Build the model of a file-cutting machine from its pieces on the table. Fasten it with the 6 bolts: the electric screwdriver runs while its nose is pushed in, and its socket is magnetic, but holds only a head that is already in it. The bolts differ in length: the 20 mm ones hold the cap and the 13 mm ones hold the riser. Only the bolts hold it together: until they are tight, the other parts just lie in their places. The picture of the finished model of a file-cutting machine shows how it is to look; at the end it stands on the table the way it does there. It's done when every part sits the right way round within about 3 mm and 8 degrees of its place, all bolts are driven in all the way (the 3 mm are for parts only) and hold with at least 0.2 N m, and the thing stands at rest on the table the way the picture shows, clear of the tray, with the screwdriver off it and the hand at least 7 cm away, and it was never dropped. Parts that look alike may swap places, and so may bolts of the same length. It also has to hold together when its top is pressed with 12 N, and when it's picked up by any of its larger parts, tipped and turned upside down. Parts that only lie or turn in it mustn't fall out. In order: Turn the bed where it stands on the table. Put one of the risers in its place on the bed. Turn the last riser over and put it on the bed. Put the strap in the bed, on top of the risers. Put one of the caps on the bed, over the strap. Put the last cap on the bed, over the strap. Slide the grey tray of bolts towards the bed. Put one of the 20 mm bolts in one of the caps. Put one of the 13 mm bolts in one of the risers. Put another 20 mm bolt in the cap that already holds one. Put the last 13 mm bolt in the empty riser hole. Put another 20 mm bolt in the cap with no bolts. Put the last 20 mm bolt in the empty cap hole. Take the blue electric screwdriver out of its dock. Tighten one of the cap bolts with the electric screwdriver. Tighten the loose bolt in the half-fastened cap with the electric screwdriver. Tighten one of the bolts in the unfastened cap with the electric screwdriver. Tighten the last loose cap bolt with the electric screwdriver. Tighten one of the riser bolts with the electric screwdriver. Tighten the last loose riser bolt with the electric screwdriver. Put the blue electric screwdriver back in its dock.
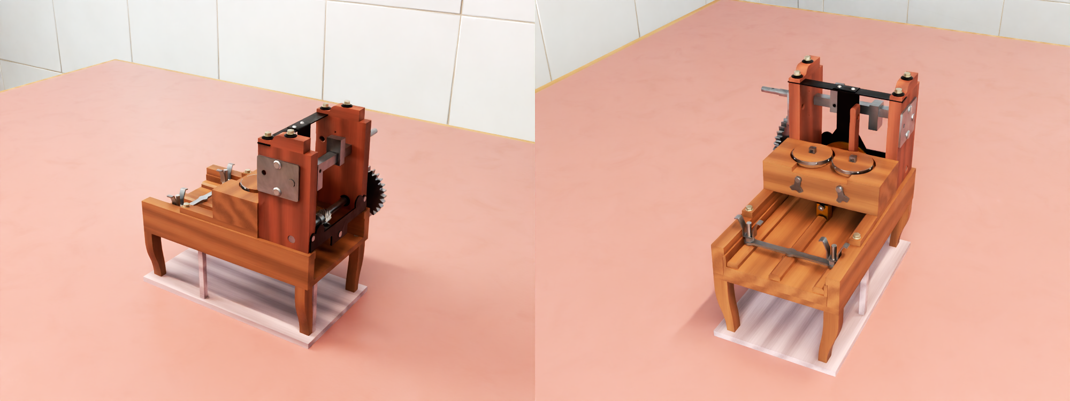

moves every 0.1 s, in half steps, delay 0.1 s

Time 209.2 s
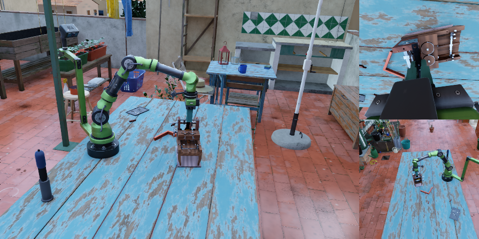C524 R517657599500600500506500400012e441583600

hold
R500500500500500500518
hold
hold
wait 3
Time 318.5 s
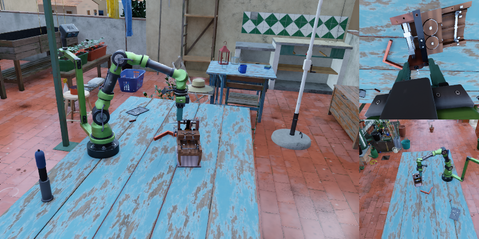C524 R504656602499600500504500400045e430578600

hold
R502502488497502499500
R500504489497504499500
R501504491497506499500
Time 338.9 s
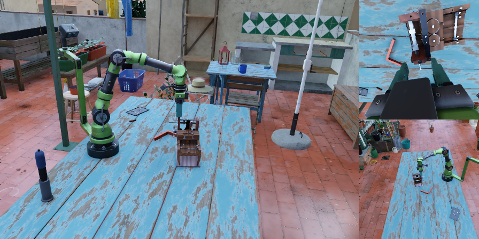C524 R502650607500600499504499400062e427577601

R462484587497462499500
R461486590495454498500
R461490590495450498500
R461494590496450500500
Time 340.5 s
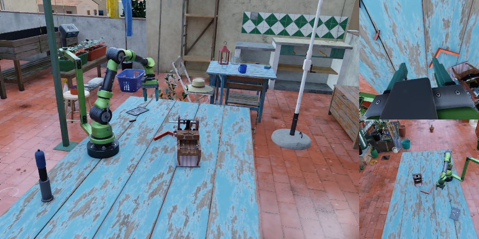C524 R459661676509599486599490492062e421579619

R431552544491452504500
R431554544491452504500
R433554543492452506500
R433556543492454506500
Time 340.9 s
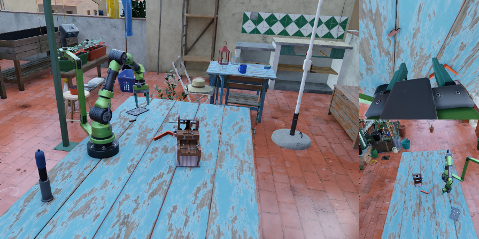C524 R443673686512598482595493529062e421583628

R433558543492460506500
R438558539493474505500
R452554531498486501500
R472544516500494500500
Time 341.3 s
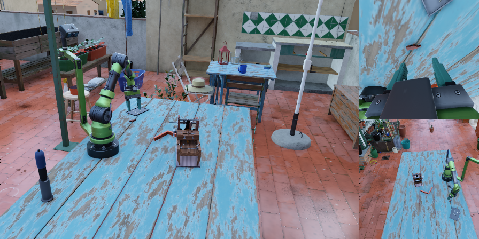C524 R429686695514597480583500556062e421590640

R490532502
R499518498
hold
hold
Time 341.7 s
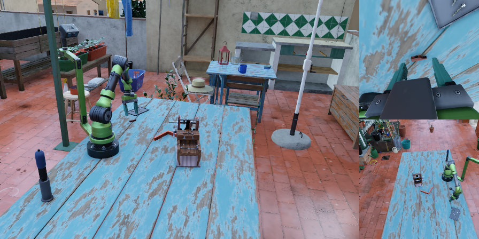C524 R425693697515597480581500558062e420594644

hold
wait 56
R501510497
R504522494
R506532493
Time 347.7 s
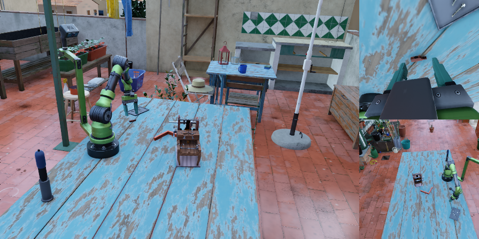C524 R426694697514597480581500558062e420594644

R504538494
R502534495
R503524497
R502512499
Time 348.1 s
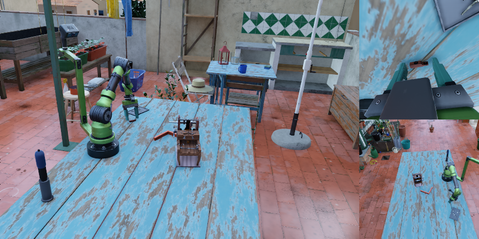C524 R426701695514597480581500558062e422597647

hold
R500502500
R500500500500500500460
R500500500500500500460
R500500500500500500460
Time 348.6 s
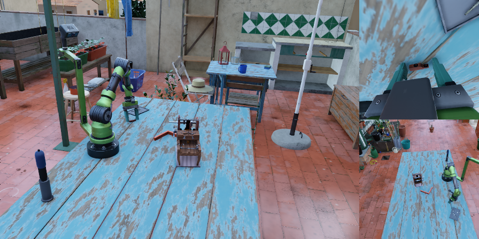C524 R427703695514597480581500558062e422598647

hold
R500500500500500500460
R500500500500500500460
R500500500500500500490
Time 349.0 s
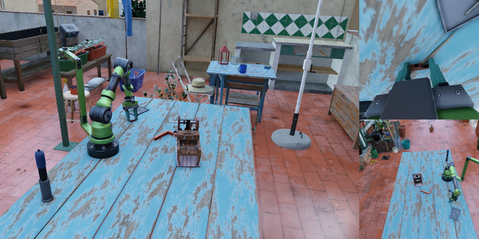C524 R427703695514597480581500558046e422598647

R500500500500500500490
R500500500500500500490
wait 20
R502496499
R504484498
R512472497501502502500
R537474491507510506500
R562482487515518509500
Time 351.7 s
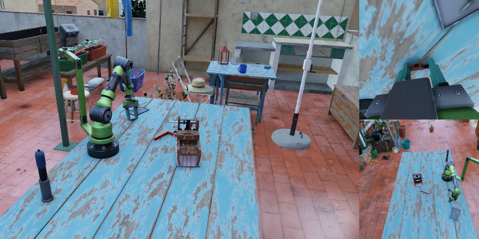C524 R428700695514597480582500558046e422596646

R568490487520528511500
R564494487525534513500
R562496487531536511500
R562500487532538509500
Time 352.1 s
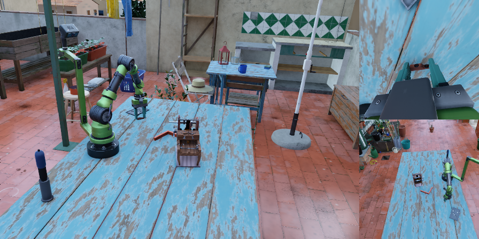C524 R442697692503600493592500540046e431591636

R563502489532538509500
R563500489531538507500
R562500487531538502500
R564502487532536500500
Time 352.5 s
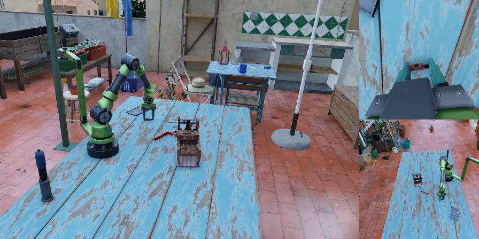C524 R456697689498598518599500512046e437588625

R563502489532536500500
R563502489532538498500
R564502487532538493500
R564502487530538490500
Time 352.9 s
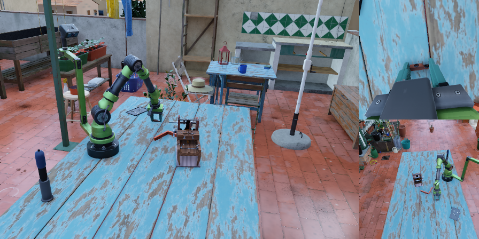C524 R470698687508591541598500482046e443588616

R562502487530536488500
R564502487530536488500
R564504487529536486500
R562504487525534483500
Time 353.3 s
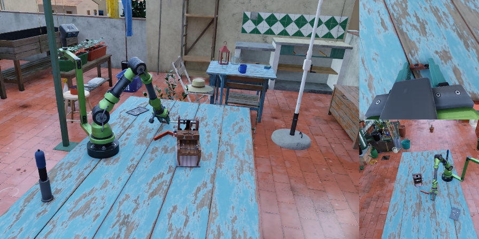C524 R484698683529578555589499455046e449590611

R556506488518526486500
R548508491510514492500
R532512493
R512514497502502499500
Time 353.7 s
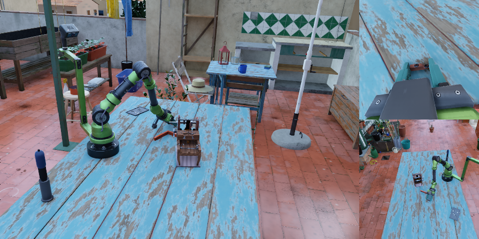C524 R497700681547566558579499438046e455595610

R504508498
hold
R500502500
hold
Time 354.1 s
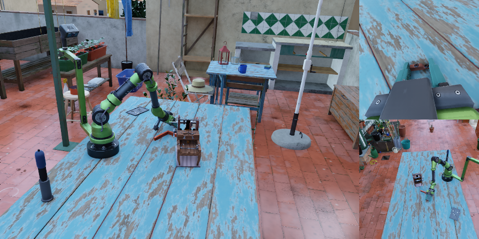C524 R498702680548566558578499437046e457597610

hold
hold
R501502502500500500514
R501502502500500500512
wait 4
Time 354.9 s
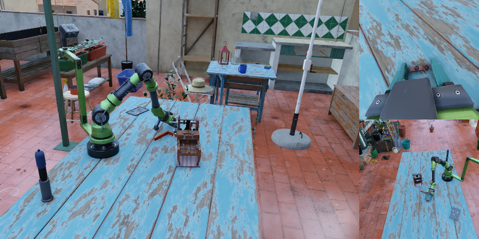C524 R498702680548566558578499437057e457597610

R498502501496500502500
R498500501490500506500
R498498501484500513500
R499500498476500521500
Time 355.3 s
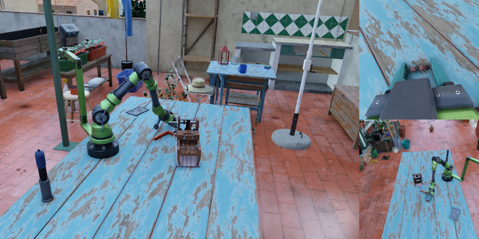C524 R498702680545571555578499438058e455596611

R501502497469500526500
R500504500466500527500
R498502501465500530500
R496502500463500531500
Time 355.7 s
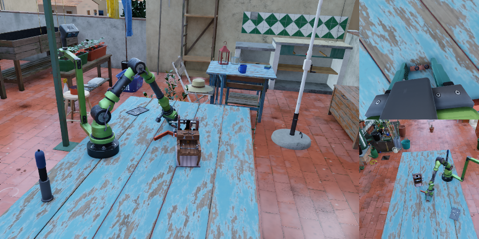C524 R498702680529589536578500438058e446592622

R497504497462502529500
R498506494464502528500
R498504494468502526500
R497502497476502521500
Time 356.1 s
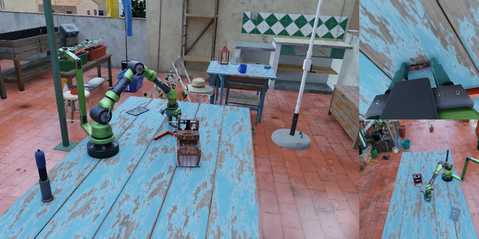C524 R498703680508599510578500437058e443598635

R496502500484500513500
R497502499492500506500
hold
hold
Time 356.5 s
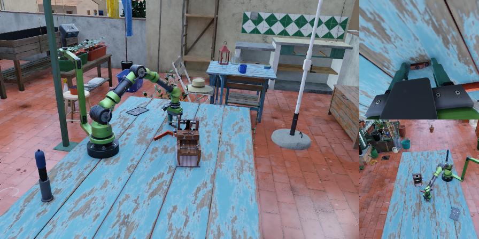C524 R497703679500600500578500437058e445604640

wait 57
R501502497500502500500
R502504495501506502460
R502504495501508502460
R501502497500504500460
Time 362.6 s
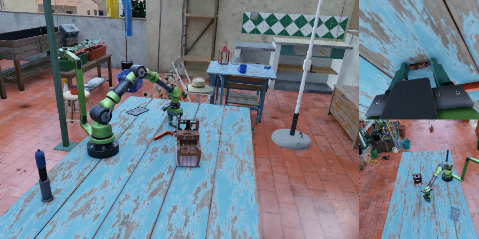C524 R497704679500600500576500435058e445604639

hold
R500500500500500500460
R500500500500500500490
R500500500500500500490
R500500500500500500490
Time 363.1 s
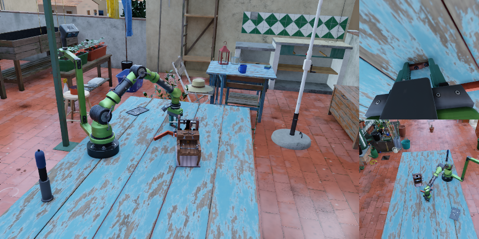C524 R498704679499600500575501434045e445604639

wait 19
R500498500
R501484497
R504466494
R512448482500504500500
R522436465498508501500
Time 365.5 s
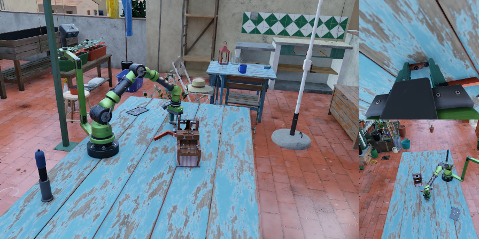C524 R498699677499600500575501434045e445602638

R528428454498514501500
R530426453500520500500
R532426452500524500500
R533426454498526501500
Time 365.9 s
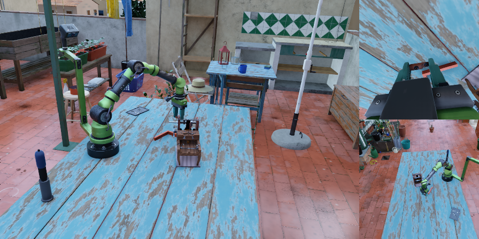C524 R504682668499600500566501425045e443596632

R534424451497526499500
R533426449500524500500
R533428443500524500500
R533434439498526501500
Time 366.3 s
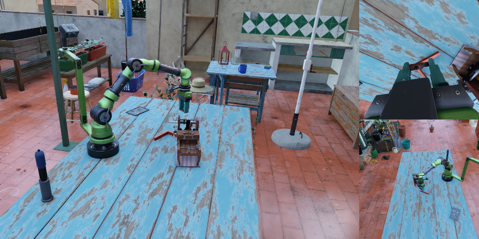C524 R512666656499600500550500413045e443592626

R533440432498526501500
R532448426500524500500
R532456422499524498500
R530464416497526499500
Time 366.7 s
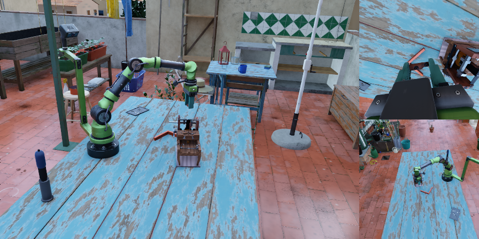C524 R519653641499600500532500405045e444590620

R529476412498526501500
R525486409500524500500
R525496408500522500500
R525504408499522498500
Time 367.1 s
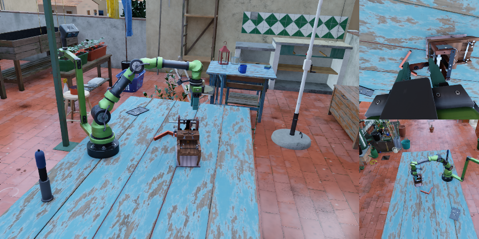C524 R525648621499600499513499401045e447590614

R521512420499516498500
R517516437
R511522463498502501500
R504526488
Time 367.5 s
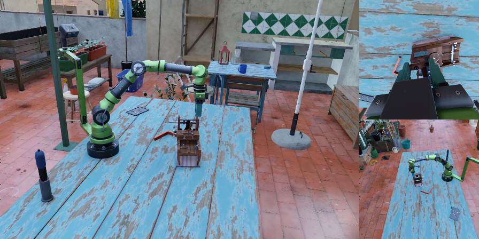C524 R529651604500600499504499400045e451591608

R499520498
hold
hold
hold
hold
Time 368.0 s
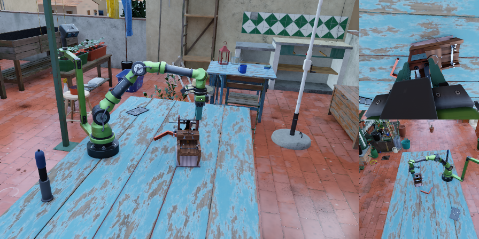C524 R529654604500600498504498400045e452592608

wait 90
R500502500502500499500
R500504500502502499500
R500504500502502499500
R498504501
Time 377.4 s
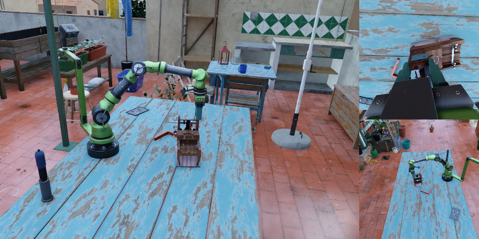C524 R529654604500600499503499400045e452592608

R498502501502500499500
R500500500
hold
hold
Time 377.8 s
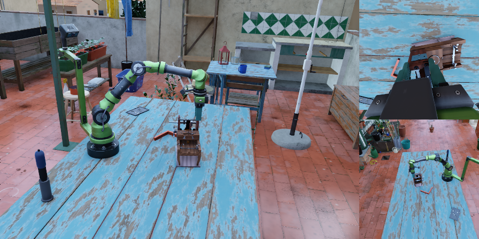C524 R529655604500600500503500400045e451591607

hold
hold
hold
hold
hold
hold
hold
hold
hold
hold
hold
hold
hold
hold
hold
hold
hold
hold
hold
hold
hold
hold
hold
hold
hold
hold
hold
hold
hold
hold
hold
hold
hold
hold
hold
hold
hold
hold
hold
hold
hold
hold
hold
hold
hold
R498500501500502500500
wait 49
R500502500
R500506500
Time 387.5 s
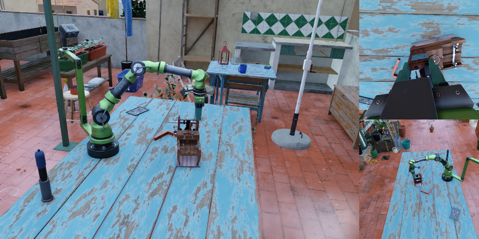C524 R529655604500600500502500400045e451591608

R500506500
R500508500
hold
hold
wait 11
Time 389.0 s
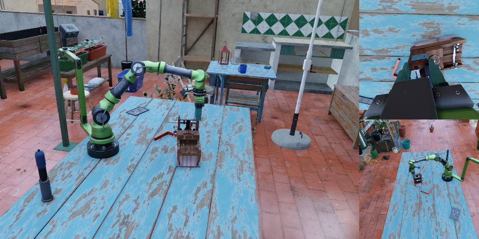C524 R529655604500600501502501400045e451591607

hold
R500506500
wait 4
R498506501
R501506502
R502506504
R503506501
